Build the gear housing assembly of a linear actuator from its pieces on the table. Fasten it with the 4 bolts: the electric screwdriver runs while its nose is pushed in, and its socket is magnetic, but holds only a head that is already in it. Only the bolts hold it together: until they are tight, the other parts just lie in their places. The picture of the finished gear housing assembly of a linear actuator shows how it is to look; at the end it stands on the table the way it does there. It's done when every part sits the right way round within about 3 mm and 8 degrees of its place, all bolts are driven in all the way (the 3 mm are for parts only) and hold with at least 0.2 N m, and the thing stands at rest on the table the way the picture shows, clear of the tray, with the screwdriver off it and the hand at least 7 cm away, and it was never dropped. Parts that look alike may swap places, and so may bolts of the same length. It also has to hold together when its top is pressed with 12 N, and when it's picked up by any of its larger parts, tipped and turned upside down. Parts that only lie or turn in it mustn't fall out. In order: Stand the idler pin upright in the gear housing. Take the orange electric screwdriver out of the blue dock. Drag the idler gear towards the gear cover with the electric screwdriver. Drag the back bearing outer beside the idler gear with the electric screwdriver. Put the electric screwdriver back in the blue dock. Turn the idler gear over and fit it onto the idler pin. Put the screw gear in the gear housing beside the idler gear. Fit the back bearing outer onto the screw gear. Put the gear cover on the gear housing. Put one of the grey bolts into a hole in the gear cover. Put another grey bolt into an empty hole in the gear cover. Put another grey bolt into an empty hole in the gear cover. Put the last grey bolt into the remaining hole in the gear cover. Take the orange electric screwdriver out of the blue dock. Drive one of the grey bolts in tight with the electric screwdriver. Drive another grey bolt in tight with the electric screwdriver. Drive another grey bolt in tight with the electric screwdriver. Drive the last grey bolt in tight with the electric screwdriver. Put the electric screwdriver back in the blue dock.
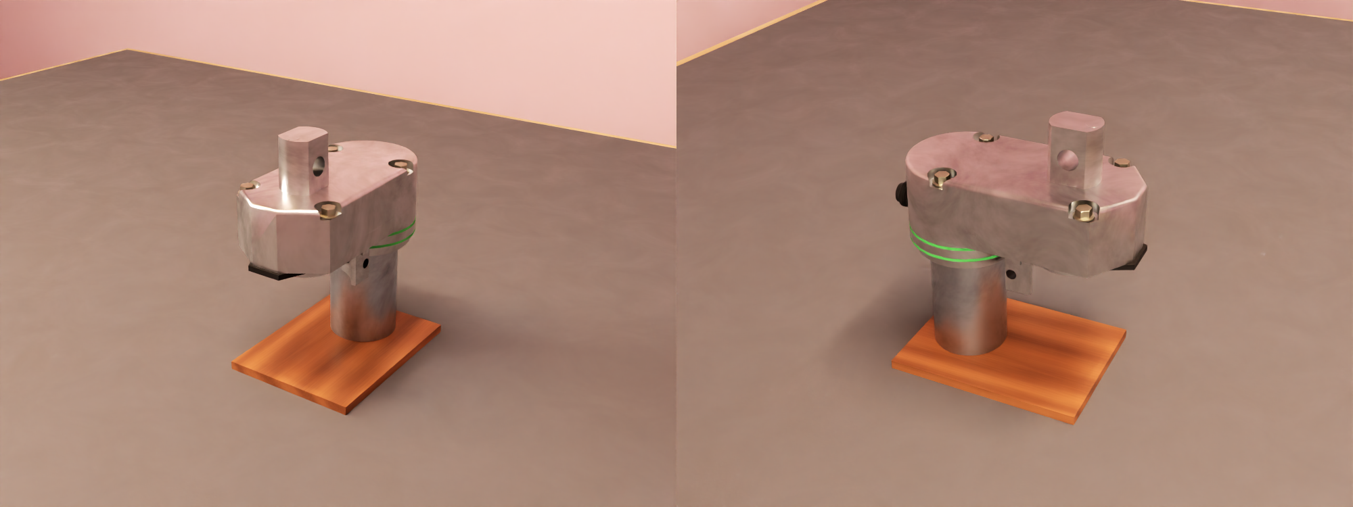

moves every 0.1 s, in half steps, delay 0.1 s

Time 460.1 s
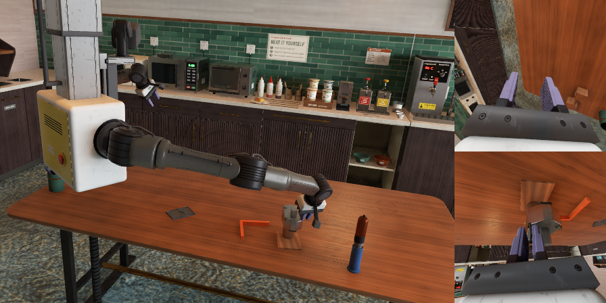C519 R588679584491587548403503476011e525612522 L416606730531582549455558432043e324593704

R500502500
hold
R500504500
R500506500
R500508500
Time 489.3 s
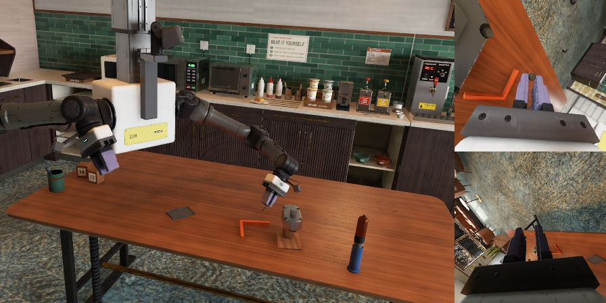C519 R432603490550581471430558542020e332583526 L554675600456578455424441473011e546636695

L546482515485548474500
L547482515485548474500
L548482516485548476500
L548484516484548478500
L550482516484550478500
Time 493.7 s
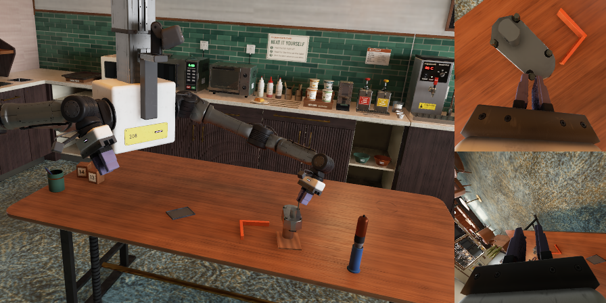C519 R432603490550581471430558542020e332583526 L592677610459588478452499588011e548628674

hold
L502502499
L501504497
L499504498
hold
L500502500
L502504499
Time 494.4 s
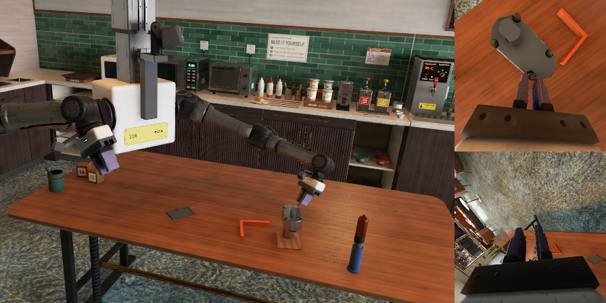C519 R432603490550581471430558542020e332583526 L592678610459588478452499588011e548628673

hold
L500502500
L500502500
hold
L500502500
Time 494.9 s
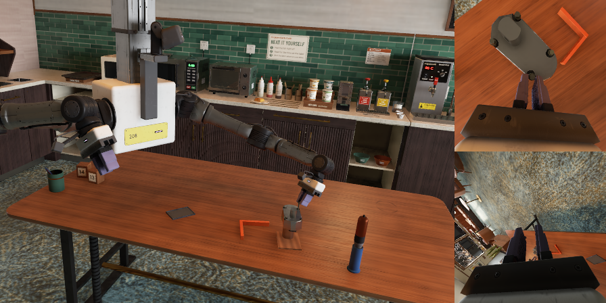C519 R432603490550581471430558542020e332583526 L592678610459588478452499588011e548629673

L498504501
L498506501
L500508500
L500510500
L499510498
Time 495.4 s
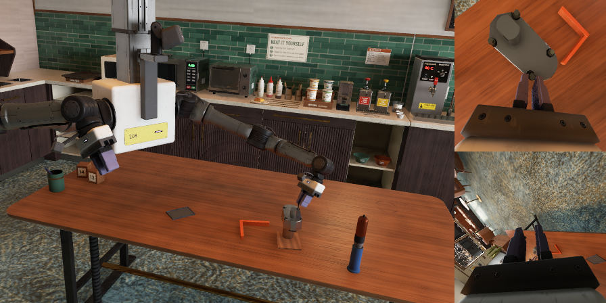C519 R432603490550581471430558542020e332583526 L592679610459588478452499587011e548629673

L500512500
L500512500
L500512500
L500508500
hold
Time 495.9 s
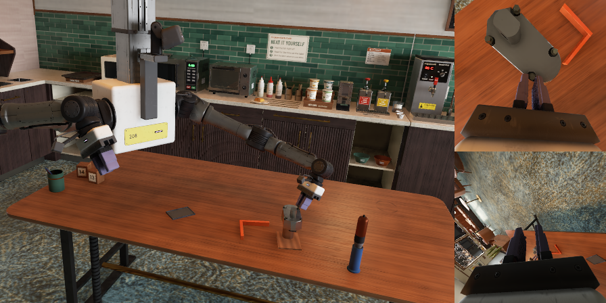C519 R432603490550581471430558542020e332583526 L592682610459588478452499588011e547630671

hold
hold
hold
hold
L500500500500500500514
L500500500500500500509
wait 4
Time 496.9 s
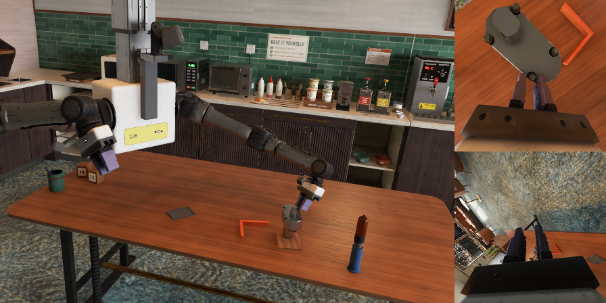C519 R432603490550581471430558542020e332583526 L592683610459588478452499588020e547630671

hold
hold
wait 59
L501498502
L506486504
L511470506499498498500e509480511
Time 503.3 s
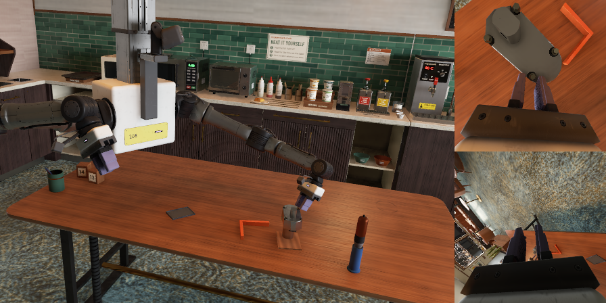C519 R432603490550581471430558542020e332583526 L592683610459588478452499588020e547630671

L517450508499494494500
L518434512501490487500
L512418512500486480500
L503404512501482476500
L494398511499478472500
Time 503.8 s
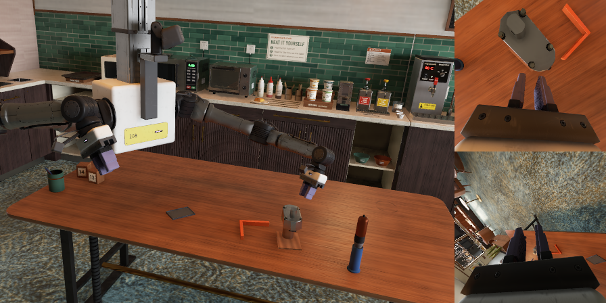C519 R432603490550581471430558542020e332583526 L595668612469592476446504584020e550624681

L488398512498476470500
L484402513497476468500e505458568
L480402515497476468500
L477402518496474469500
L474404522495474467500
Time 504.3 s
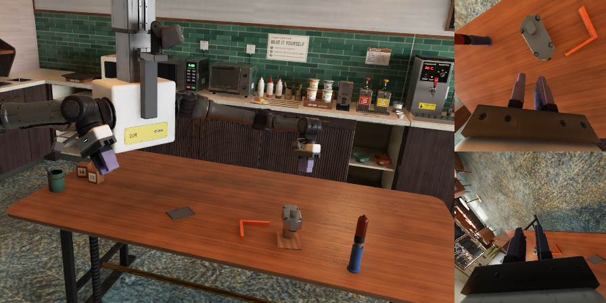C519 R432603490550581471430558542020e332582526 L592641616501596471433522571020e552614699

L472404527493474468500
L468406531492476471500
L467410534493478473500
L465418535494482475500
L467432529494486481500
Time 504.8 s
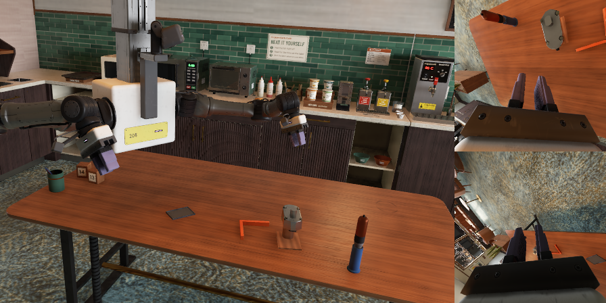C519 R432603490550581471430558542020e332582526 L584615624535588469428546552020e551606711

L473446522496488486500
L483462516498492490500
L489474509498496494500
L493490505499498498500
hold
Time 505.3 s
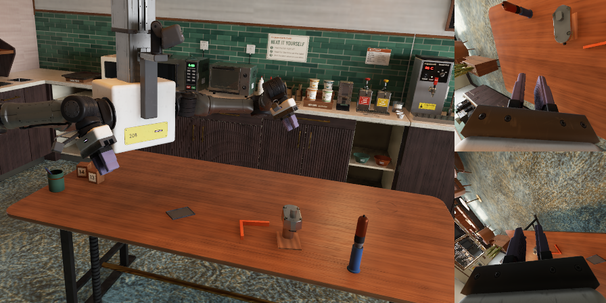C519 R432603490550581471430558542020e332582526 L577602630549582470430557543020e550602716

L500500500
hold
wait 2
B501500504
B501498513
B501496524
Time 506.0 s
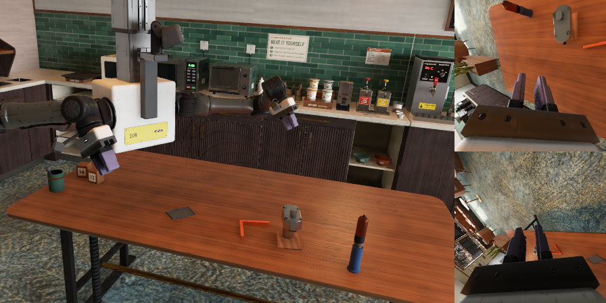C519 R432603490550581471430558542020e332582525 L577602630549582470430557543020e550602716

B503495535
B504494545
B504493555
B504491563
B504490569
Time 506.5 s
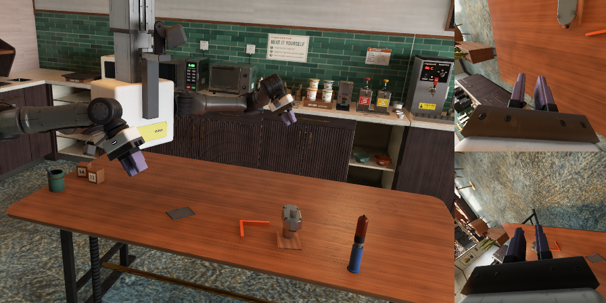C519 R454603492554581478425558532020e350582513 L578602651553582477425558533020e539602732

B504488574
B504487578
B504487580
B503487581
B501487581
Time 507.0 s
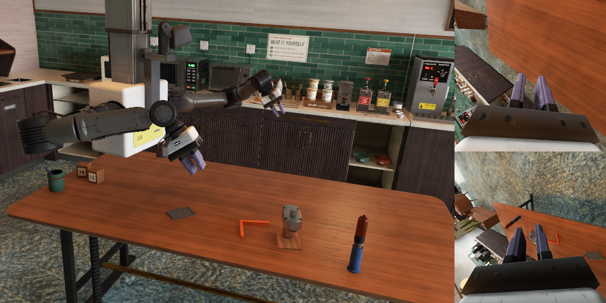C519 R494603504558582494419558510020e388582495 L570602690557582492419558511020e511602757

B500487578
B500488575
B500489569
B499490562
B498491553
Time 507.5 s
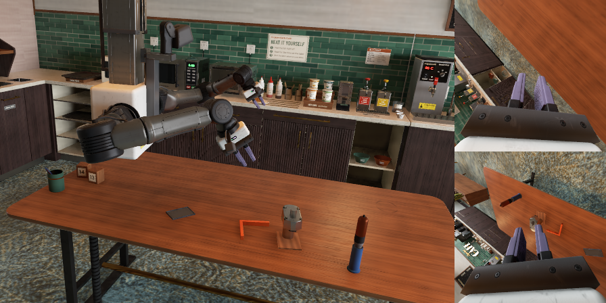C519 R529603527557582510419558487020e430582489 L550602727557582509419558488020e474602775

B498493544
B499495535
B500497524
B500498513
B499499507
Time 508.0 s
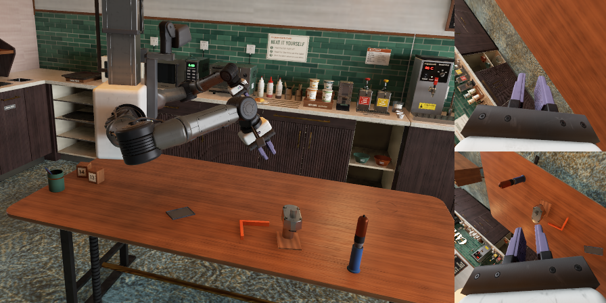C519 R544603544555581519422558475020e451582491 L534602744555582517422558476020e452602781

B499499510
B499497520
B499495531
B498494542
B497493552
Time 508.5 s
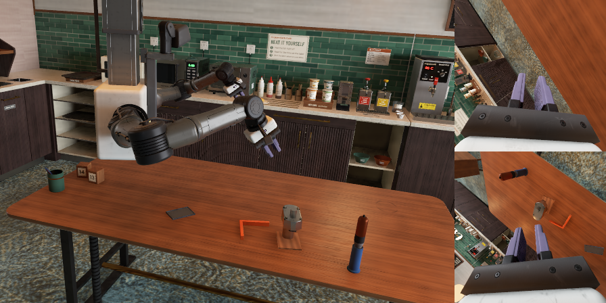C519 R549603551554581522424558471020e459582493 L526602751554582521424558471020e442602782

B496491561
B495490567
B494490573
B494489577
B493489580
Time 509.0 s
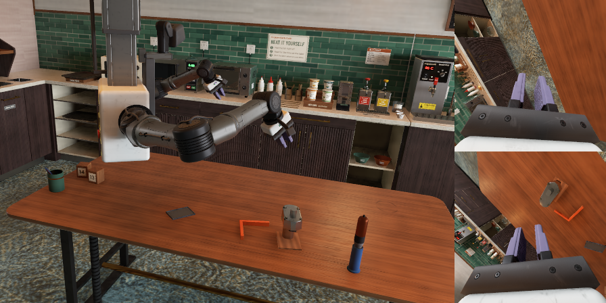C519 R562603580547581533433558454020e488582504 L496602770548582532432558455020e407602781

B491490581
B491490582
B491490580
B491492576
B491493571
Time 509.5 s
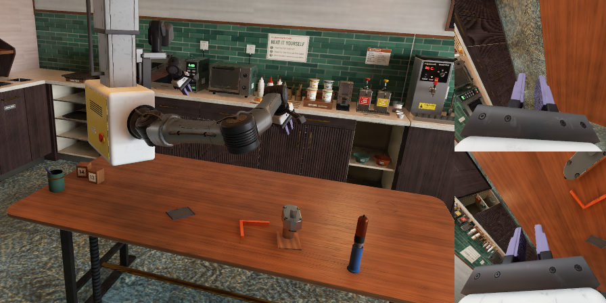C519 R568603622535582546449558436020e520582528 L449602784536582545448558437020e360602769

B492494565
B492495557
B493497548
B495498539
B497498529
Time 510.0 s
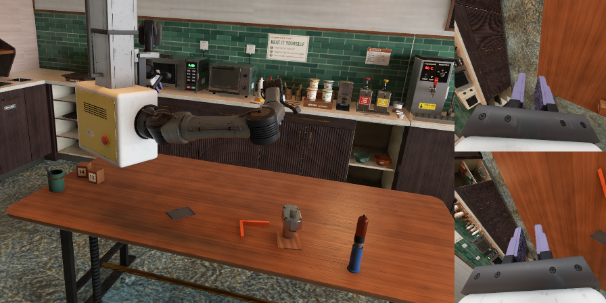C519 R563603655524582553465558427020e537582552 L409602785525582552464558427020e327602750

B498499517
hold
hold
hold
hold
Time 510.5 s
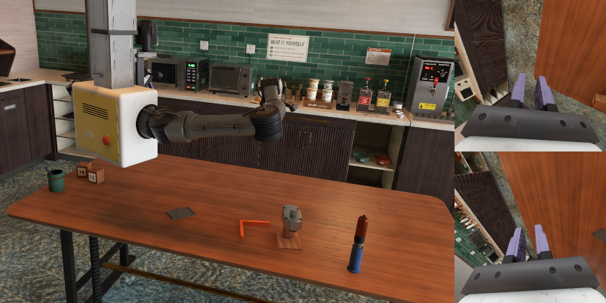C519 R560603663521581554469558425020e540582559 L399602785522582553468557425020e319602745

hold
hold
hold
hold
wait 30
R508504492
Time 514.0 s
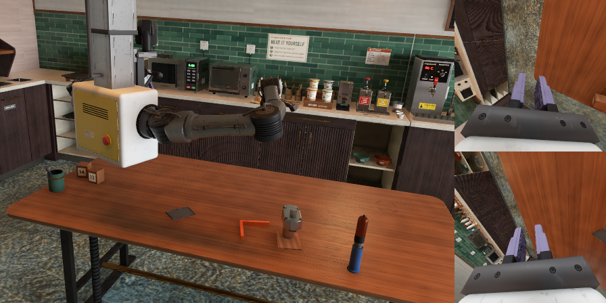C519 R560603663521581554469558425020e540582559 L400602785522582553468557425020e319602745

R521508482496502502500
R541514468494504501500
R558520453492506501505
R571526442490508502500
R577530435486508502511
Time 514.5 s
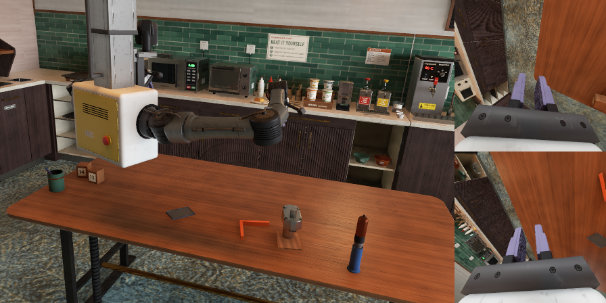C519 R570607655522584550466554423020e540585555 L400602785522582553468557425020e319602745

R578532432485510500500
R576532429484510503511
R573532426484512503500
R571530426483512501506
R569532423482512499500e496502491
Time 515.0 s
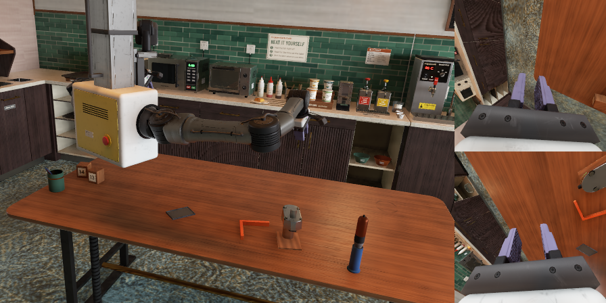C519 R590615637524590535458542420041e538589551 L400602785522582553468557425020e319602745

R567532422481512502507
R565530418481512502500
R562530415480514500507
R559530414482514499500
R558532412480514500503
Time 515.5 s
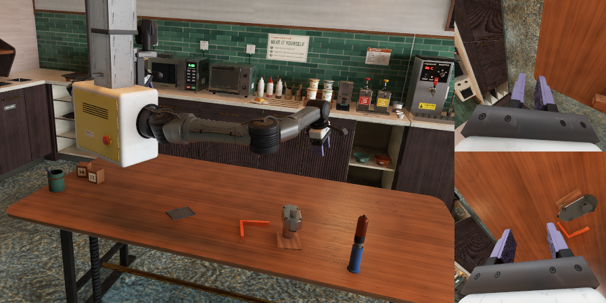C519 R607623615526595517449529419057e538590549 L400602785522582553468557425020e319602745

R556532411480512500500
R555528409482512499500
R552530408481514497500
R550532407481514497500
R545534407482512499500
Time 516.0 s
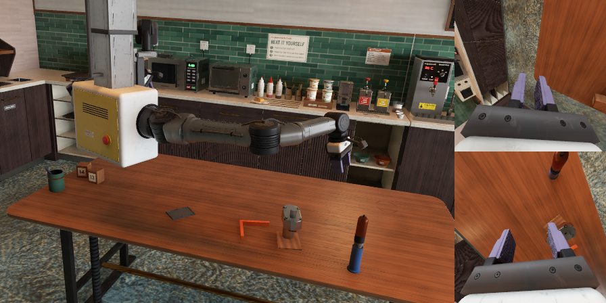C519 R621632591527596498439515422060e538592550 L400602785522582553468557425020e319602745

R543532408484510498500e505498513
R542536408483510496500
R540538411485510495500
R535550420486510497500
R532556432488508498500
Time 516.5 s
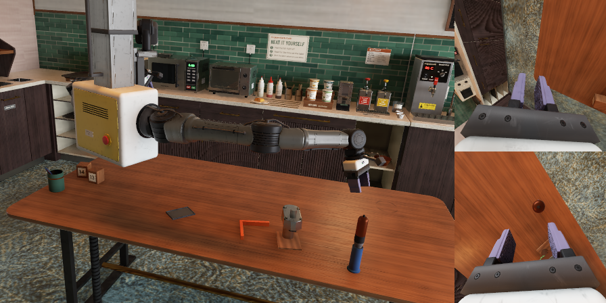C519 R632642566527594482432506427060e540593554 L400602785522582553468557425020e319602745

R523558451490506498500
R512554473492504497500
R506544489495502498500
R503534497
R501520502
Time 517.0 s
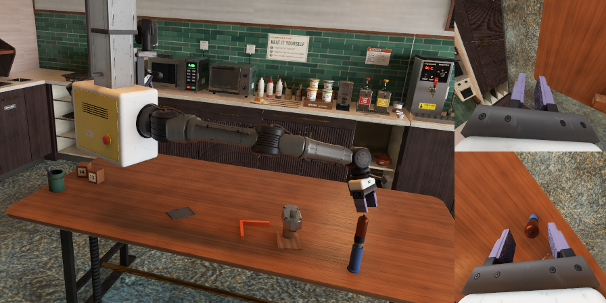C519 R636655557528592474429501430060e543598562 L400602785522582553468557425020e319602745

hold
hold
hold
hold
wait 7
R502508499
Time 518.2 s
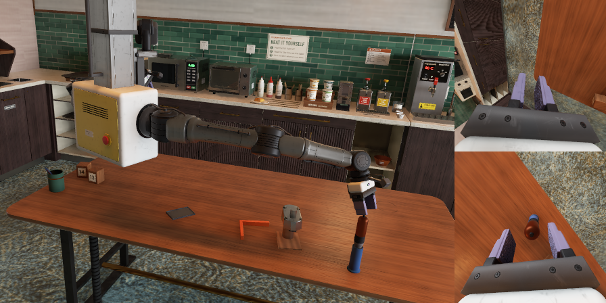C519 R636657557528592474429501430060e543600563 L400602785522582553468557425020e319602745

R502520499
R500530500
R498534501
R500536500
R502534499
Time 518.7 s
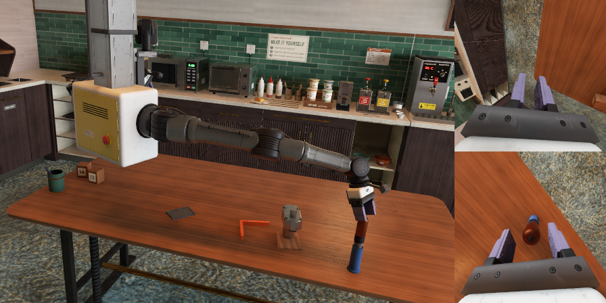C519 R636663557528592474429501430060e544602565 L400602785522582553468557425020e319602745

R500534500
R500536500
R500532500
R500524500
R500514500
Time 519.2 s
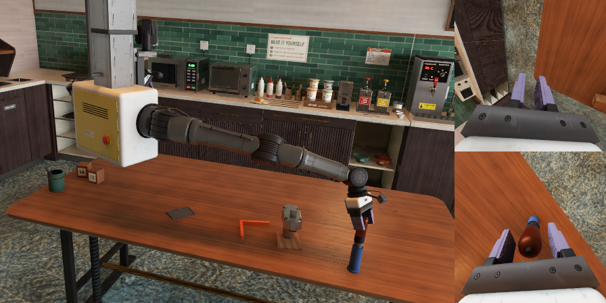C519 R637672557528592474429501430060e544609570 L400602785522582553468557425020e319602745

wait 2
R500500500500500500460
R500500500500500500460
R500500500500502500460
hold
R500500500500500500500
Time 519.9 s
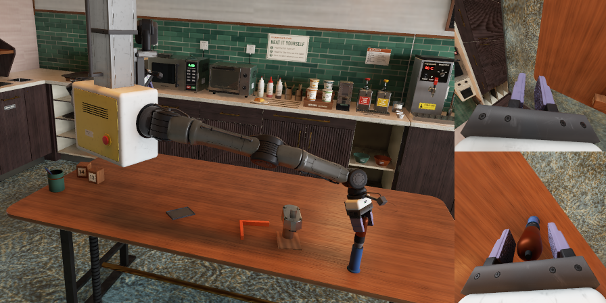C519 R637673557528592474429501430060e544611572 L400602785522582553468557425020e319602745

R500500500500498500460
R500500500500500500460
R500500500500500500490
R500500500500500500490
R500500500500500500490
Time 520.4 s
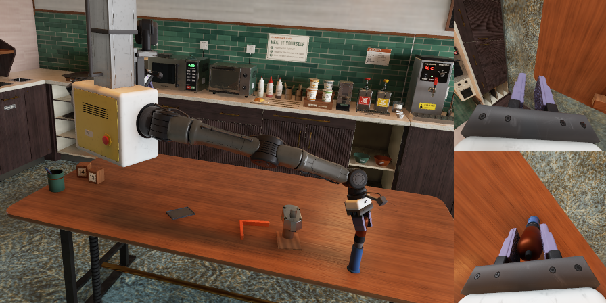C519 R637673557528592474429501430036e544611572 L400602785522582553468557425020e319602745

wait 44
R500498500
R500486500
R502470499
R503450497
R503432497
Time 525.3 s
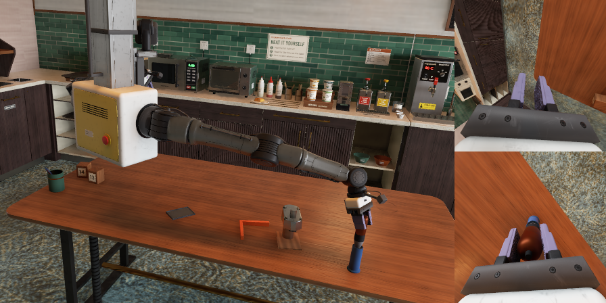C519 R636671557528592474429501430036e544609570 L399602785522582553468557425020e319602745

R502424499
R501424502
R501434502
R500444500
R500460500
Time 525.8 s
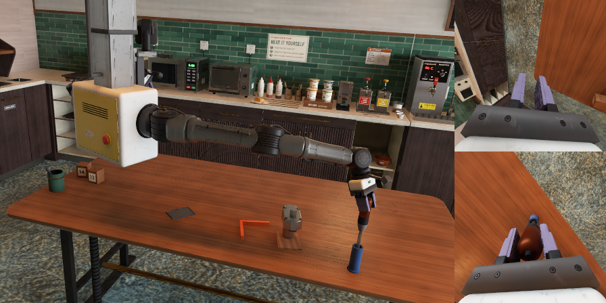C519 R637653557528592474429501430036e543598563 L399602785522582553468558425020e319602745

R500472500
R502486499
hold
hold
hold
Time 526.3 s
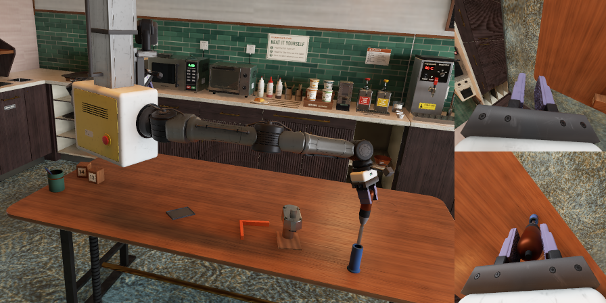C519 R637647557528592474429501430036e543596561 L399602785522582553468557425020e319602745

hold
B499499500
B491496500
B478491500
B464485500
B454482500
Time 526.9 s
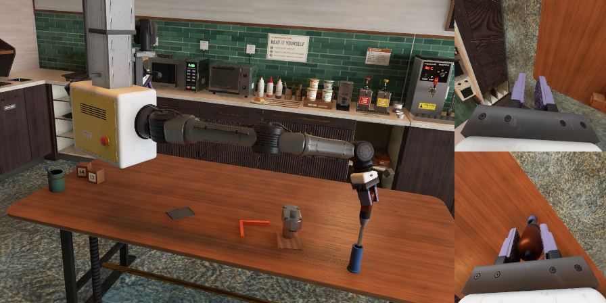C519 R635647552528593474429502430036e542596558 L398601779522582553468558425020e318602741

B453482500
B459483500
B472488500
B488495500
hold
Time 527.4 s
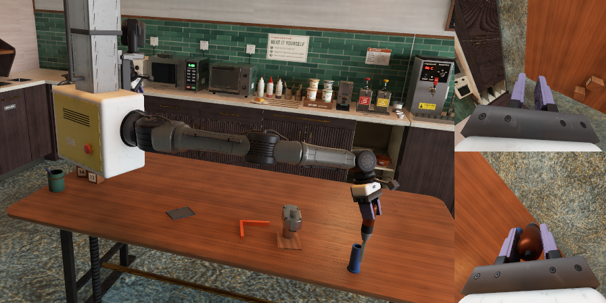C519 R629647528528592473429501430036e535596535 L392602756522582553468557424020e312602718

hold
hold
hold
hold
hold
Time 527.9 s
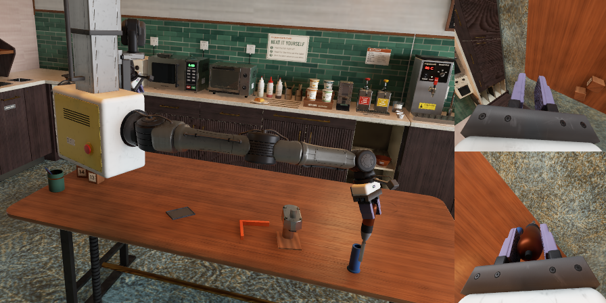C519 R629647530528592474429501430036e535596535 L392602758522582553468557424020e312602718

hold
hold
hold
hold
hold
hold
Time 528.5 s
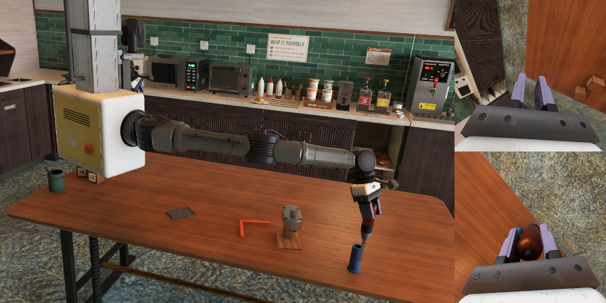C519 R629647530528592474429501430036e535596535 L392602758522582553468557425020e312602718

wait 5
R497494508
R490490522500502500500
R479482542500504500500
R467476562500506500500
R459468578500508500500
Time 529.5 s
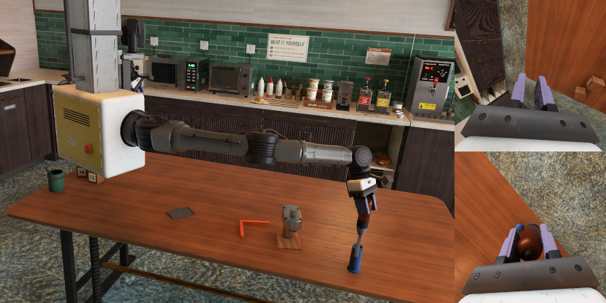C519 R626645536527592473427501431036e534595531 L392602758522582553468557425020e312602718

R452464588501510502500
R449464589501512502500
R444464589500512500500
R440466584500512500500
R437466583501512502500
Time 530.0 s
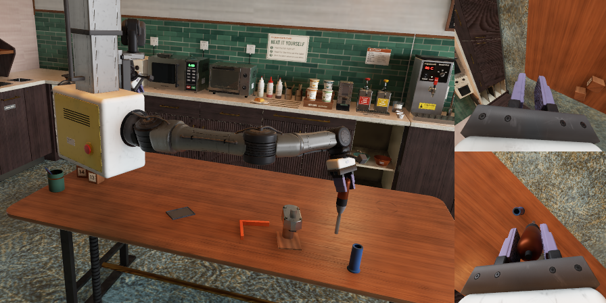C519 R613636558525592470421501438036e533592528 L392602758522582553468557425020e312602718

R432466581501514502500
R430466580500512500500e503482512
R429474574500512500500
R431484568500510500500
R445504554498508501500
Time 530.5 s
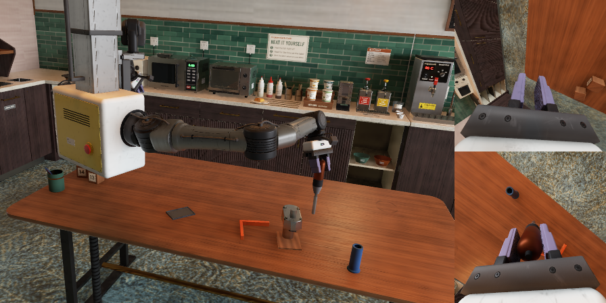C519 R595629578521592468415501448036e533589529 L392602758522582553468557425020e312602718

R463522535
R481532517501504502500
R494530507
R499524503
R501518502
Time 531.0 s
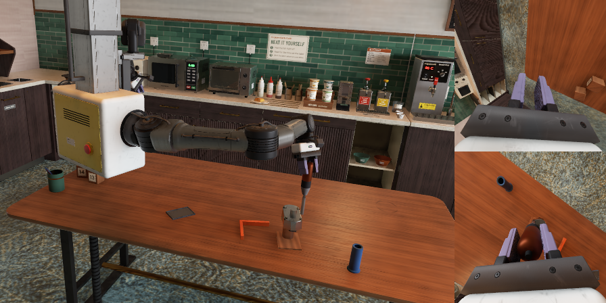C519 R588635585520592467413501451036e534590532 L392602758522582553468557425020e312602718

R500512500
R500506500
hold
hold
hold
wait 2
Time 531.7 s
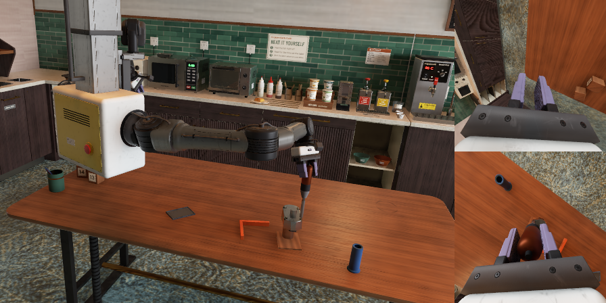C519 R588638585520592467413501451036e534591532 L392602758522582553468557425020e312602718

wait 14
R503498501
R503500503
R502502504
hold
hold
hold
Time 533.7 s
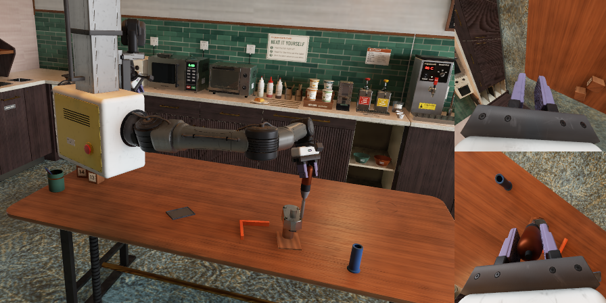C519 R588638585520592467413501451036e534591532 L392602758522582553468557425020e312602718

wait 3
R502498499
R502502499
R500504500
R500504500
R500504500
R500506500
